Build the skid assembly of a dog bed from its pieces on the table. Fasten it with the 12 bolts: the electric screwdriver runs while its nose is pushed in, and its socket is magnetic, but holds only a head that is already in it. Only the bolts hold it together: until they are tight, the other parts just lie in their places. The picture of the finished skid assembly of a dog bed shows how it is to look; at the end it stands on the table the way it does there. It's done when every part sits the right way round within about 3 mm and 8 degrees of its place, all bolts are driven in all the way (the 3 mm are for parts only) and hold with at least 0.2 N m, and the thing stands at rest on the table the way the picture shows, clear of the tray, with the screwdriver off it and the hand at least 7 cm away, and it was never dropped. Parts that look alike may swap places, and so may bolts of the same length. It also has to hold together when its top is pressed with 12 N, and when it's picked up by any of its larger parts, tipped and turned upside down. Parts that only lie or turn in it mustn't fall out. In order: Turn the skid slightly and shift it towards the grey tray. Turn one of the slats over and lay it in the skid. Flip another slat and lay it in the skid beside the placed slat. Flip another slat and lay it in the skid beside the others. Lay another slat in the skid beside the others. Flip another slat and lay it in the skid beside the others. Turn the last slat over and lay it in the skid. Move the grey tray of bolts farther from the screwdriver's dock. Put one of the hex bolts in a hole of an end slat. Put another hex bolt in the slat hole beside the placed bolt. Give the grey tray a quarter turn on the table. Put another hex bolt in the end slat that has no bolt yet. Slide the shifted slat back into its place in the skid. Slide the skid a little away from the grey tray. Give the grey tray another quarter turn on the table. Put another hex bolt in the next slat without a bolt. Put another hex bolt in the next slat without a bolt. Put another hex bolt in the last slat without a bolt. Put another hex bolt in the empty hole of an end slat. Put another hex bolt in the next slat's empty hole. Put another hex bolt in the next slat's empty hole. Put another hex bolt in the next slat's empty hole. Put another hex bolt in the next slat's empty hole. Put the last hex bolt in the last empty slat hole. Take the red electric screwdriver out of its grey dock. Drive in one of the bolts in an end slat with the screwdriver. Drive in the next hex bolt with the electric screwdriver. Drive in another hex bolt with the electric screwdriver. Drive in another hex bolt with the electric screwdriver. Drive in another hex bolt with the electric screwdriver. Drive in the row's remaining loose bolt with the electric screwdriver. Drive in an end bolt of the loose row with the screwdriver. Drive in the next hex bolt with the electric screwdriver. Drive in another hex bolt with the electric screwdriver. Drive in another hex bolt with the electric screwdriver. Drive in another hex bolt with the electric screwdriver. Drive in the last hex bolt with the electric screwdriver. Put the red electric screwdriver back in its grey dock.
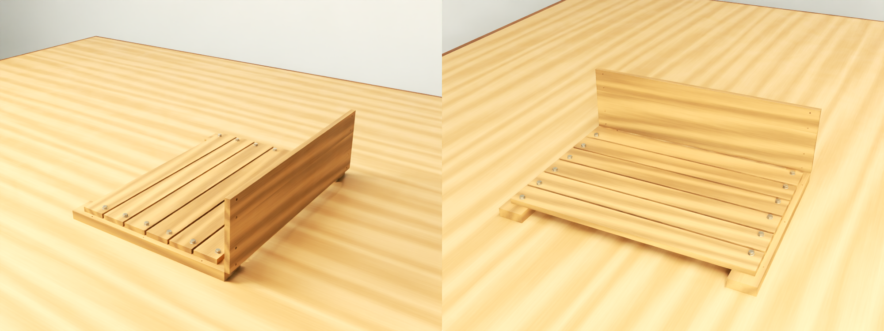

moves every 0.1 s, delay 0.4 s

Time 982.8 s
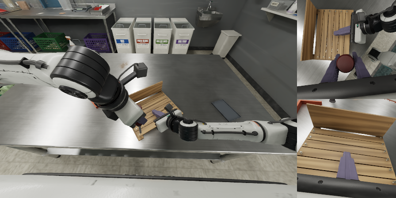C550 R507627330459561568585499552000e608568274 L490586297527594522565499424037e402531296 E502551

hold
hold
hold
hold
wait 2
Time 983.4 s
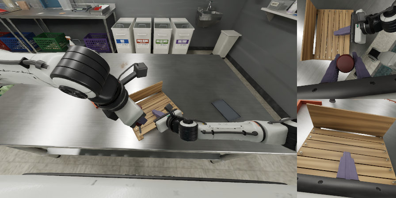C550 R507627330459561568585499552000e608568274 L490586297527594522565499424037e402531296 E502551

hold
hold
hold
hold
hold
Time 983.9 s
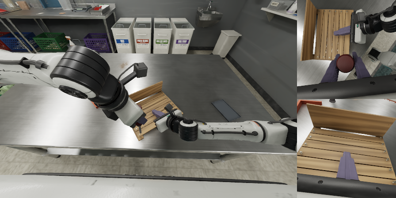C550 R507627330459561568585499552000e608568274 L490586297527594522565499424037e402531296 E502551

hold
hold
hold
hold
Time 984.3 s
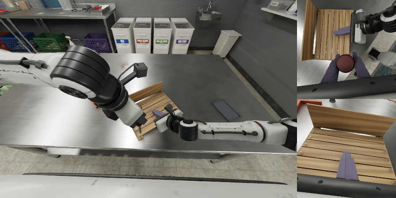C550 R507627330459561568585499552000e608568274 L490586297527594522565499424037e402531296 E502551

hold
hold
hold
hold
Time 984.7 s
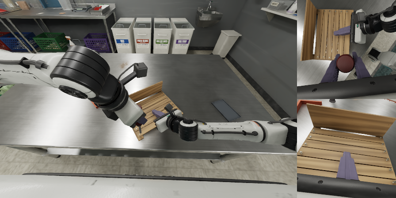C550 R507627330459561568585499552000e608568274 L490586297527594522565499424037e402531296 E502551

hold
hold
hold
hold
hold
